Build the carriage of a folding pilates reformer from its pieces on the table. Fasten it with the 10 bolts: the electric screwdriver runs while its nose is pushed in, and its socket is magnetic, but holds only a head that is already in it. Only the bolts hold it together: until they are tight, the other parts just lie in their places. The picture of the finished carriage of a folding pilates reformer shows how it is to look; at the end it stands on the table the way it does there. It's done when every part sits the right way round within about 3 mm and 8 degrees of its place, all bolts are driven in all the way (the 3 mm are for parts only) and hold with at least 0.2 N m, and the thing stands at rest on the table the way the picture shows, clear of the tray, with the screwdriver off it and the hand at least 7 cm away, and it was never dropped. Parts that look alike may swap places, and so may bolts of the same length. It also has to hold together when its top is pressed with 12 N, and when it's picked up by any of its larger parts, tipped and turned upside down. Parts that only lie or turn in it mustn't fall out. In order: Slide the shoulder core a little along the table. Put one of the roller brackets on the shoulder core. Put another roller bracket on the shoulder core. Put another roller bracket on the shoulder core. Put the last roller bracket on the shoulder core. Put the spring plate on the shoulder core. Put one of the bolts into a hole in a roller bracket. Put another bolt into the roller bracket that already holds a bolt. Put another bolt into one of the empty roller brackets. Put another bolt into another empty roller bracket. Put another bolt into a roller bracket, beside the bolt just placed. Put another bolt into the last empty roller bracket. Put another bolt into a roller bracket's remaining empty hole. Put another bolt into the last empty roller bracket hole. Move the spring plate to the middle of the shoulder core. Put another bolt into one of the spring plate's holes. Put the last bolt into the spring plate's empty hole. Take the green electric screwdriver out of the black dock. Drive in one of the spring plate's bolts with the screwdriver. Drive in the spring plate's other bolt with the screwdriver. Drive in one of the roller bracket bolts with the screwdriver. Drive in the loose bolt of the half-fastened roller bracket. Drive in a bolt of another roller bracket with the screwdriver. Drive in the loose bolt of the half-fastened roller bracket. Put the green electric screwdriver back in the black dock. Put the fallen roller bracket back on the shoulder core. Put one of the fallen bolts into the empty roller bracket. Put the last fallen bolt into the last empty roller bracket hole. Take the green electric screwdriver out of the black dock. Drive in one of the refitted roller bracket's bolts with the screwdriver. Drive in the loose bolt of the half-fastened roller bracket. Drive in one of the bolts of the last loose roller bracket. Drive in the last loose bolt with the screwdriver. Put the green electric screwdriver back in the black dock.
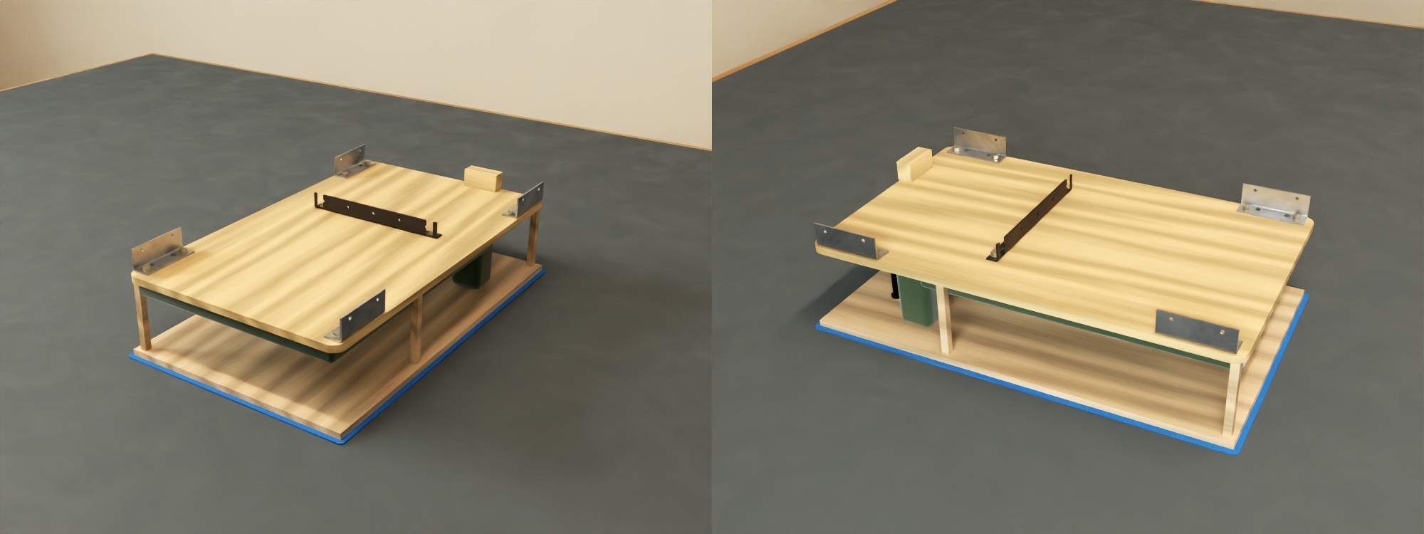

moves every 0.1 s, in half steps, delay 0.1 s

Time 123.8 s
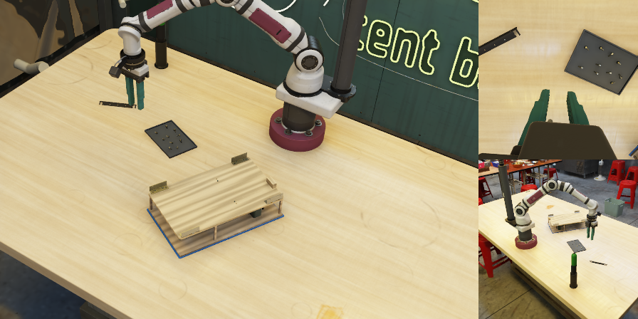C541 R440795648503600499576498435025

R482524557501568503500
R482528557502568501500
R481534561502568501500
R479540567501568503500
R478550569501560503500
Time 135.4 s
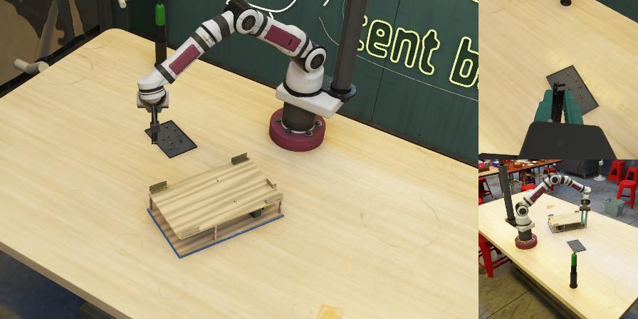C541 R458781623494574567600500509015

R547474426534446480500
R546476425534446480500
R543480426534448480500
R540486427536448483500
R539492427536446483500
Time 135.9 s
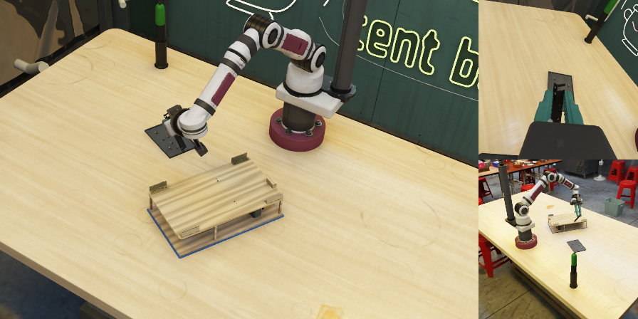C541 R471775604469554578582474551015

R537498426536446483500
R532502427536448483500
R530504426535448485500
R530510426535446485500
R530514426537446485500
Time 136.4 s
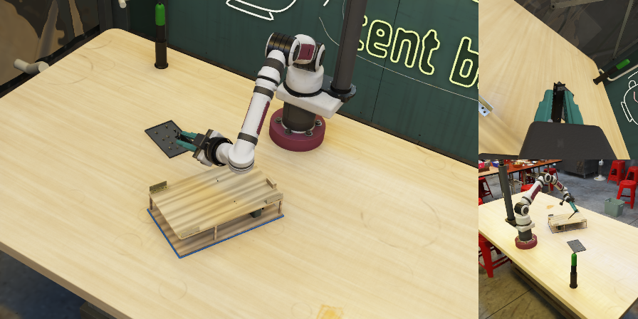C541 R480774586438536570546444569015

R531518424538446488500
R532520422537448490500
R532524422539448491500
R534526423539448491500
R536530422539446491500
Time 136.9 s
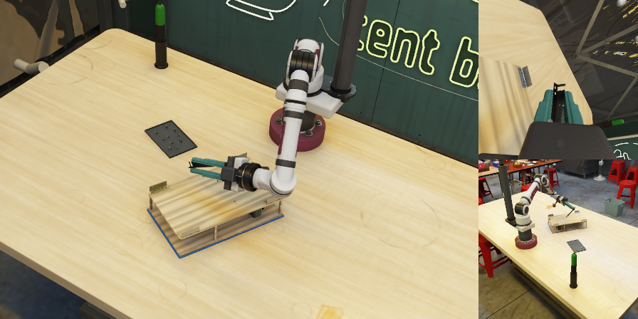C541 R488779567413522545508418557015

R538534422539446492500
R542538424538446494500
R543544426538446494500
R545548431538448494500
R545550439535452496500
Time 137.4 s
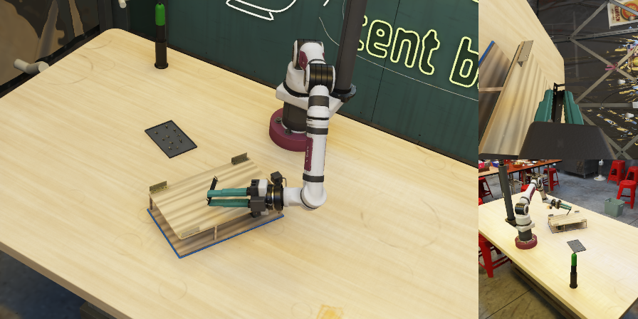C541 R498788547402518507484404522015

R535548455525464496500
R522540474516478497500
R510528489508490496500
R503518497
R501512498
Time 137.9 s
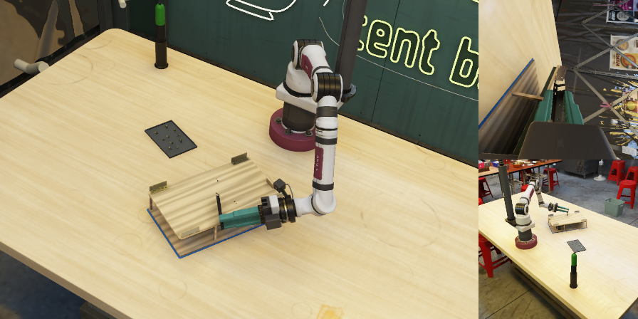C541 R505798539403520488479402500015

R500508500500500500500
R499506502
R499506502
R500506500
R500504500
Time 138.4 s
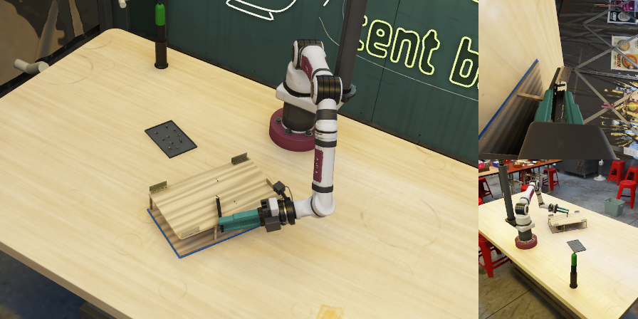C541 R505800539403521488479402500015

R500502500
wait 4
R500500500500500500529
hold
hold
hold
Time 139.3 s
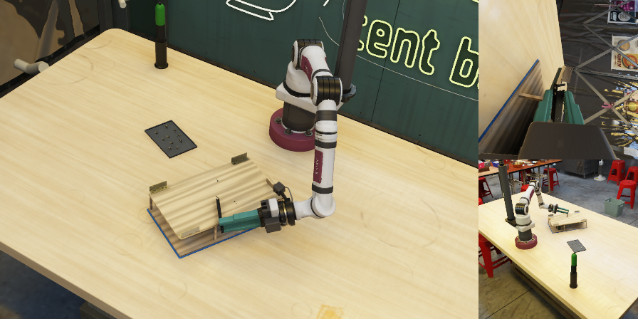C541 R505800539403521488479402500023

hold
hold
R503500499
R510498501
R520496503
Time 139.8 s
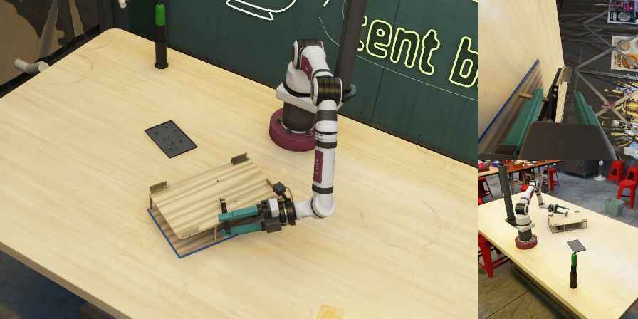C541 R505800539403521488479402500044

R529492502
R535492502
R537492504
R528494506
R515496501
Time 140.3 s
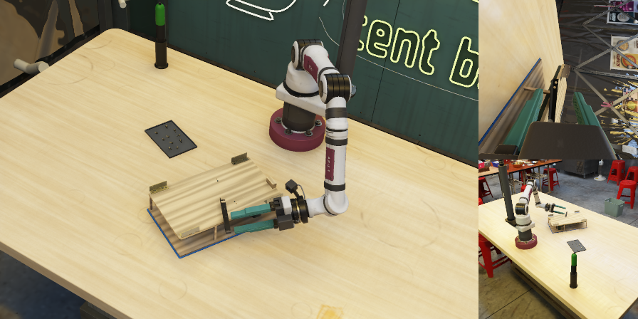C541 R513799540403521488479402500044

hold
R500500500
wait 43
R500498500
R499488502
R497476509498500499467
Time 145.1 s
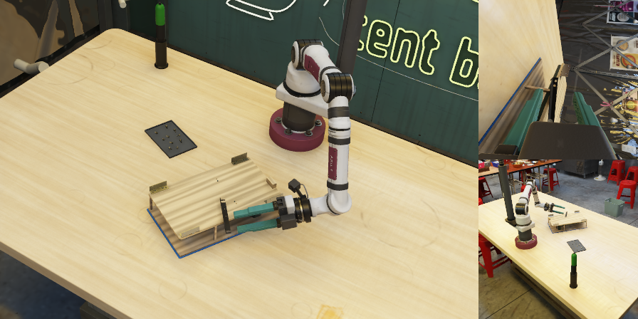C541 R514798540403521488479402500044

R491456526498506499500
R482440545499514496500
R476430562499526491500
R473430571494538487500
R473436577488548479500
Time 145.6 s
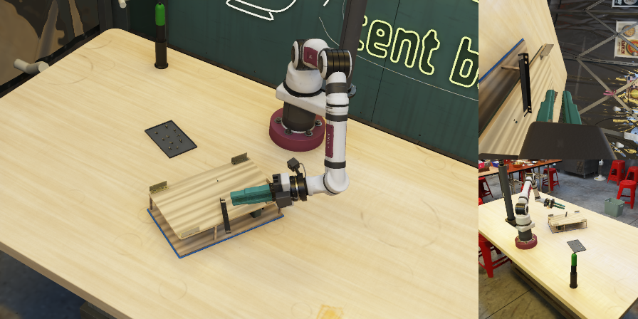C541 R510784550403525499475403505011

R473446577484556473500
R473456577483560471500
R473464575483562469500
R474474574482562466500
R475482572481560464500
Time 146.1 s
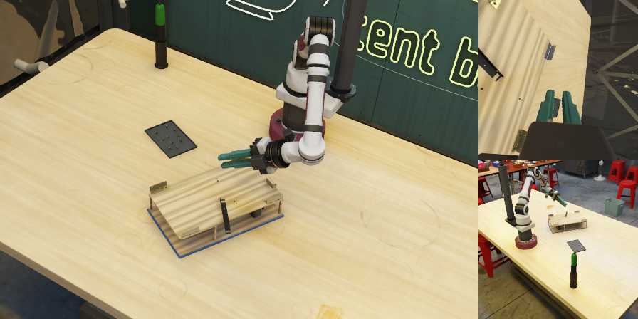C541 R503772569423551538461415535011

R475488570481558464500
R476494568482558466500
R476498568482558466500
R475502565480558466500
R476508563480556466500
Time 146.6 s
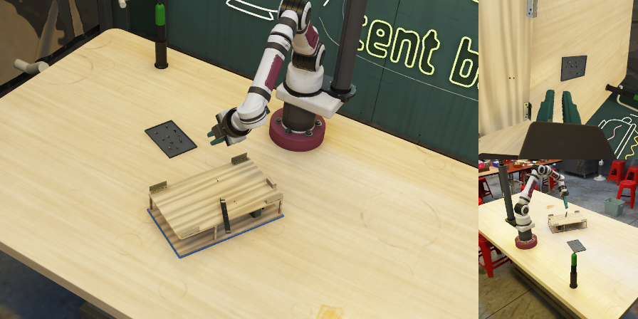C541 R497770587469578555464437569011

R474514561480556466500
R475518559478556467500
R476522557478556467500
R476526557477556469500
R476528555475556468500
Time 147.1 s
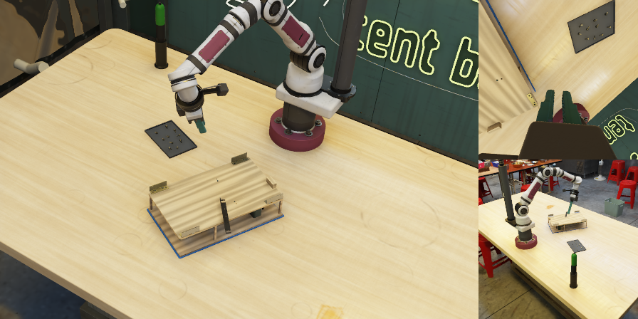C541 R490774603522589540489461592011

R476530551475554470500
R476532549473554469500
R476536549472554471500
R477540547471554473500
R480542544469554474500
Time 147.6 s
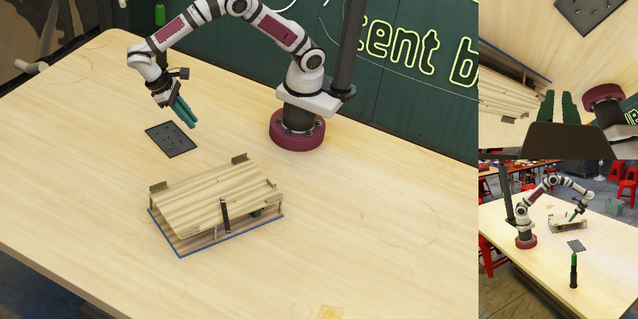C541 R484783617557582498529483594011

R480542544469554474500
R478546543468554476500
R478550545468554476500
R477558547467556478500
R478566550471554481500
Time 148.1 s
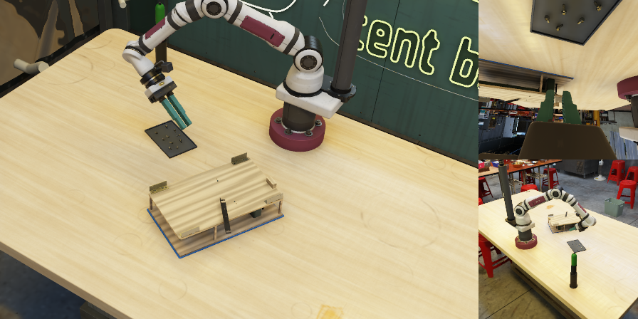C541 R478795628560559446569496572011

R481572548477544486500
R482570545486532491500
R487558530493518495500
R493542514498508499500
R498528506502502501500
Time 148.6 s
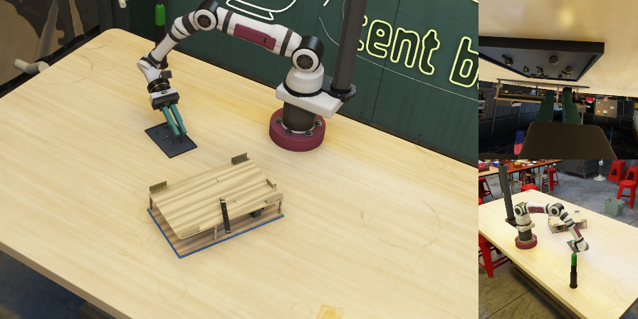C541 R474811639545543422587498549011

R499516502
hold
hold
R500500500
hold
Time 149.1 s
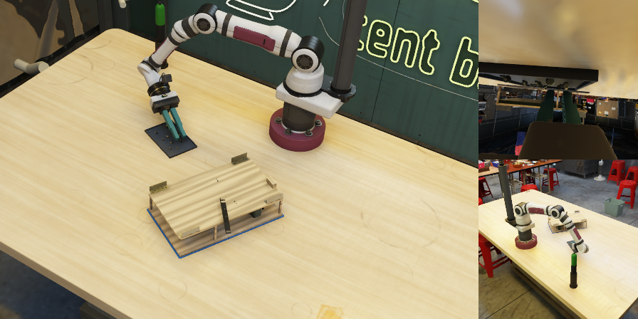C541 R474815639544543421588497548011

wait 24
R500502500500502500500
R500504500501506503500
R500504500
R500506500
R501506498
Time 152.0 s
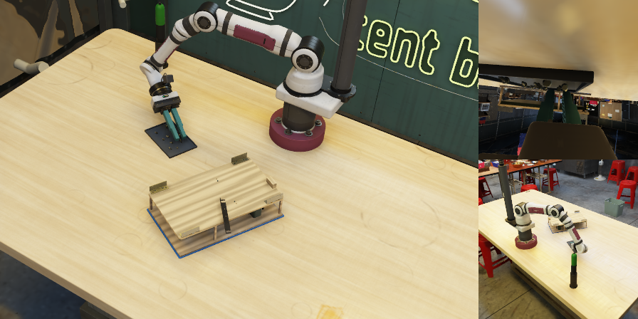C541 R474816639542544421589498546011

R501506498
hold
hold
R500500500500500500489
hold
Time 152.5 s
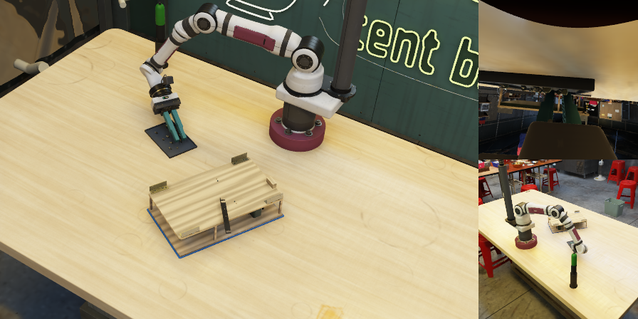C541 R474817639542544421589498546011

hold
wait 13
R500498500
R500496500
R500492500
R500490500
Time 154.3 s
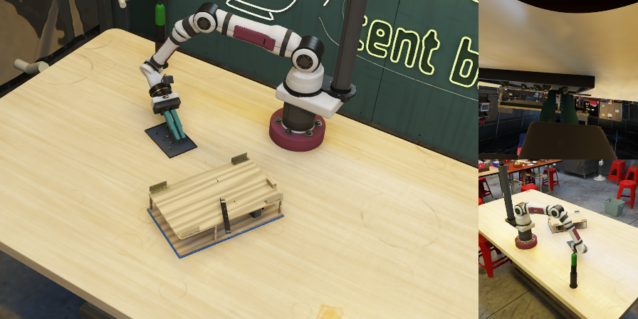C541 R474816639542544421589498546006

R499484497
R500480494502498501500
R499472472509488503500
R498466446520476503500
R495464428535468504500
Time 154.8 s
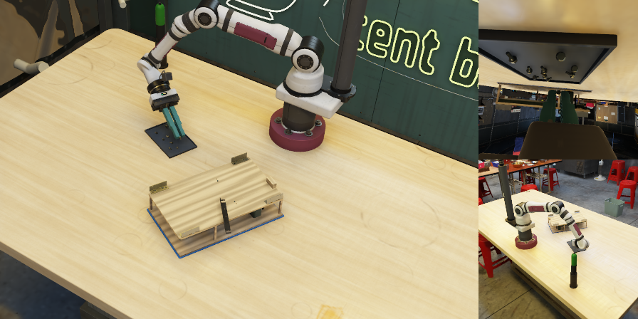C541 R474811635545549425586497551006

R495468424549468505500
R496472420558472510500
R498474421562478516500
R498474416562484524500
R494474413557490531500
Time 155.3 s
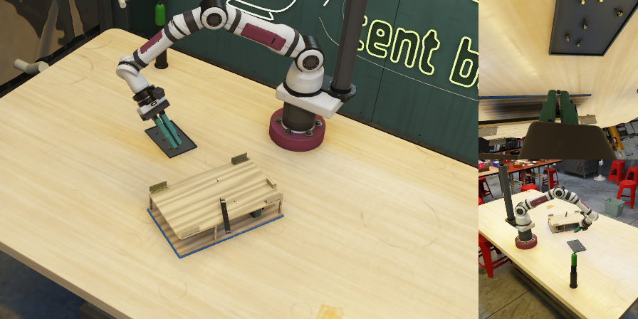C541 R473803614553579471573474564006

R494476409551496537500
R493476406544502543500
R494478402537508547500
R493480400528510552500
R492484397517510548500
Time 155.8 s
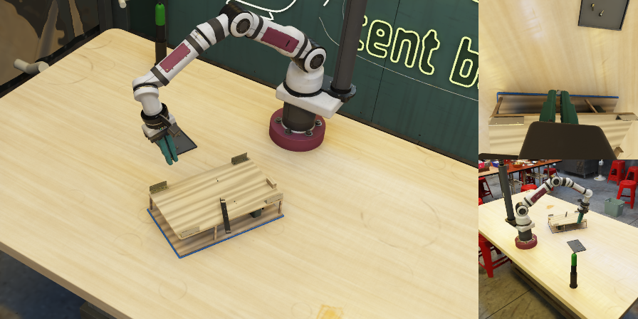C541 R472797589520597510582478553006

R489486399504508542500
R491502423499504527500
R493518453
R494524481
R496520499500500500500
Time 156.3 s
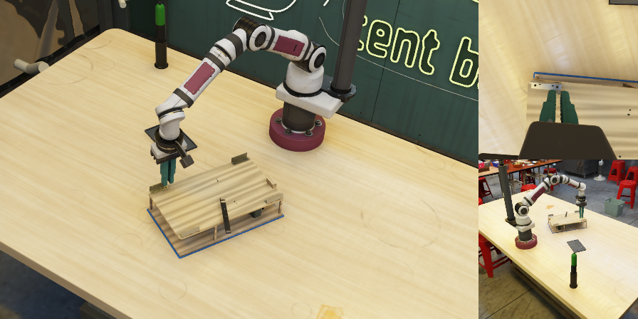C541 R470797569495599514587497549006

R499514504
R499510504
R499508502
R500506500
R500504500
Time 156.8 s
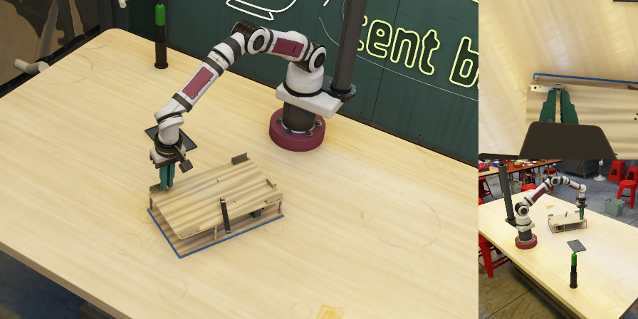C541 R470800569495599514587497549006

R500504500
hold
hold
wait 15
R500500500500496500500
R502502501500492500500
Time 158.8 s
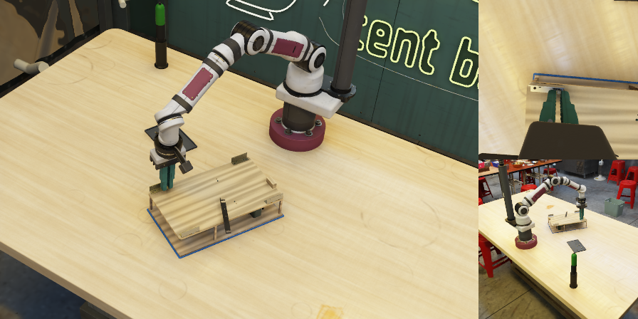C541 R470801569495599514587497549006

R502504501500492500500
R500506500
R500506500
R502506501
R502506501
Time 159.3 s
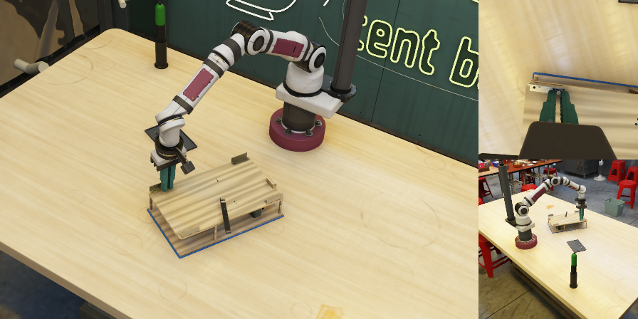C541 R470802569495599514585497552006

R500506500
hold
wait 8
R499502502496496499500
R499500502493492495500
R499500502495492496500
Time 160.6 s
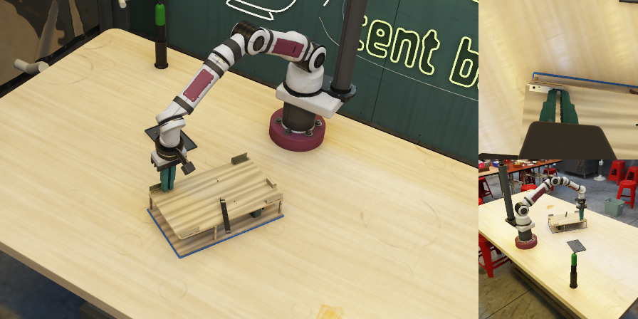C541 R470802570494599513585498553006

R500500500
R500502500
R500504500
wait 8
R500504500500500500515
R500504500500500500505
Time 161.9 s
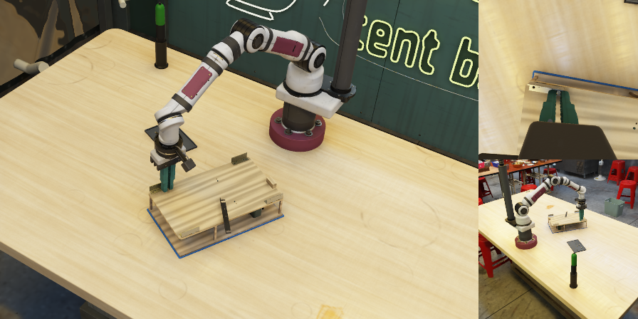C541 R470802570496599511583497556006

hold
hold
hold
R499502502
R502498501
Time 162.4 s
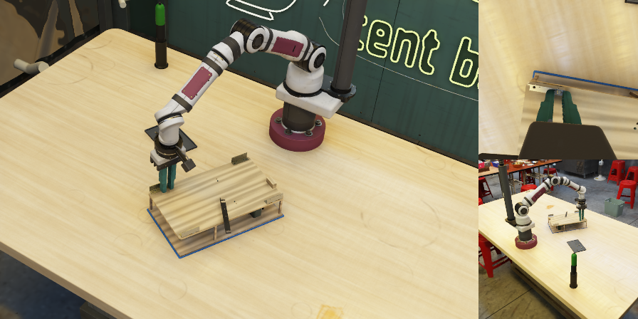C541 R470802570495599511583497556011

R502496501
R501492498
R501488496
R501488496
R501492496
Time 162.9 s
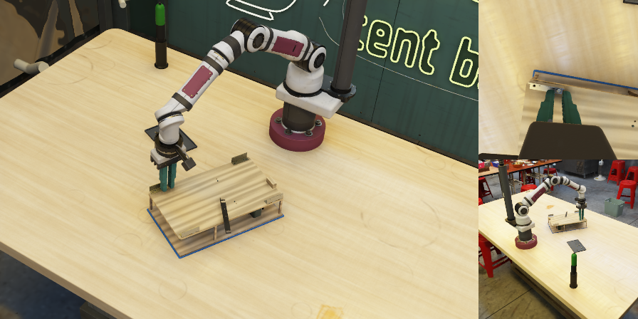C541 R471801569496599511583497556011

R501496498
hold
hold
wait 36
R500498500
R499490502
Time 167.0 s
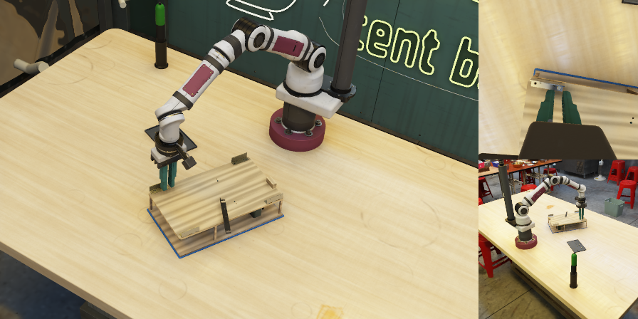C541 R471800569496599511583497556011

R499480510498500499500
R497476537494502498500
R494476566489502494500
R492482584481502489500
R493490593472504484500
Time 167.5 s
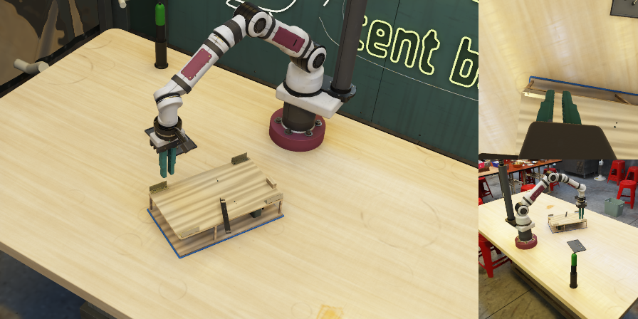C541 R470795576497600507583498556011

R492496595465504479500
R491500597461506478500
R491504597459506477500
R494506595462506476500
R492510595462504476500
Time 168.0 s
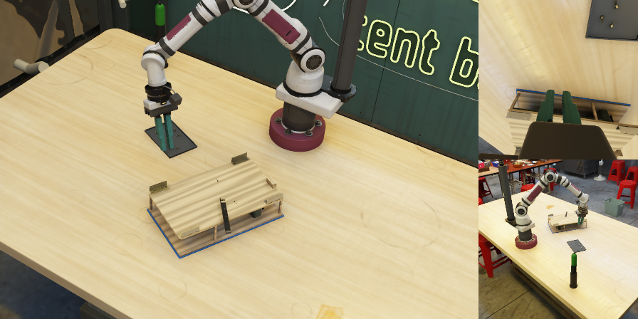C541 R468794604516594471585502552011

R492516595462504476500
R491520592460504475500
R492522590461504473500
R492526590462502474500
R492530590462502476500
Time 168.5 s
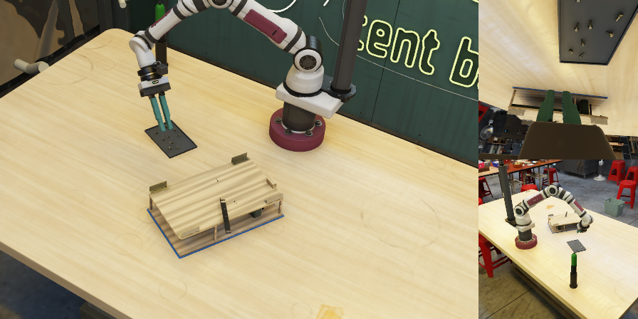C541 R465798628533572439588500548011

R492536590464502477500
R492542588467502478500
R496546579476502483500
R496548566485502488500
R497544544494500494500
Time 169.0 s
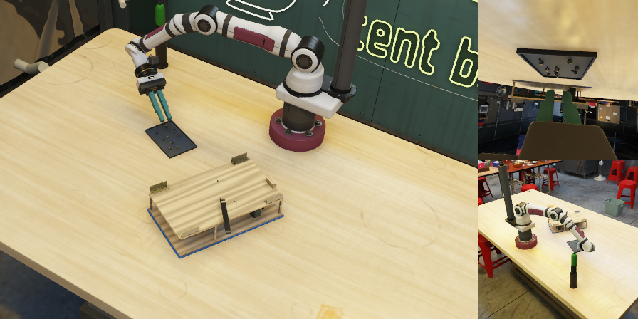C541 R463808651542545422588498547011

R499536521499500497500
R500526506
R499516502
R498508499
hold
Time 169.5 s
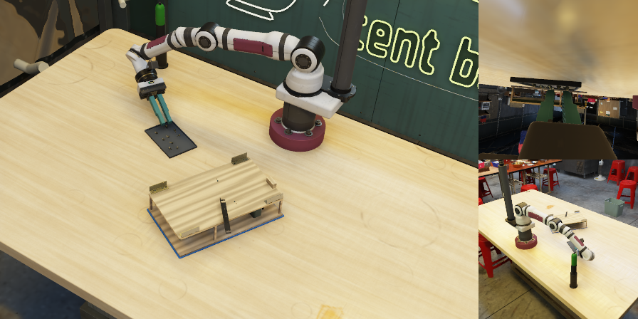C541 R462815655543543421588497547011

hold
hold
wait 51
R500500500500502500500
R500504500500514500500
R500506500502524501500
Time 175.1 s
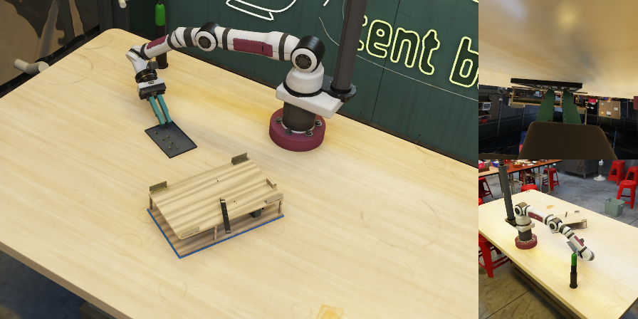C541 R462815655542543420589497545011

R500506500502520501500
R500504500
R500504500
R500504500
hold
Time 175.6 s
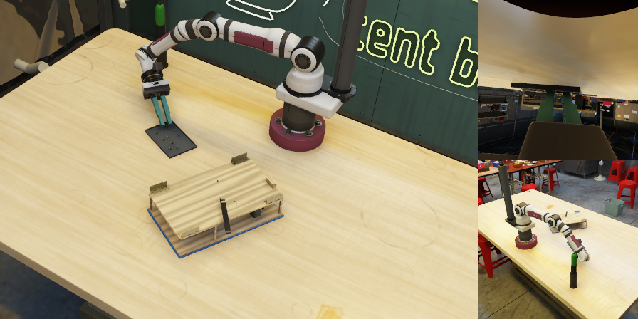C541 R463816655533544416594497535011

hold
hold
R500500500500500500489
hold
hold
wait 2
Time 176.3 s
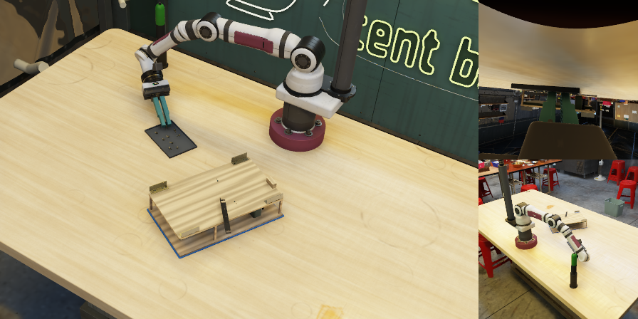C541 R463816655533544416594497535006

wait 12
R500498500
R500496500
R500492500
R501490498
R499486496
R499480491
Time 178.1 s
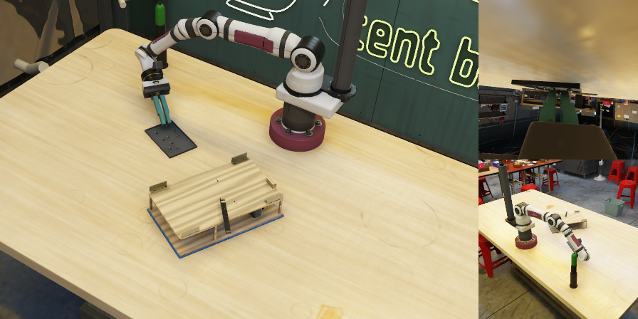C541 R463815655533544416594497535006

R501472468504500501500
R501466443509498505500
R500466422519498511500
R499468413529498514500
R498472408536498519500
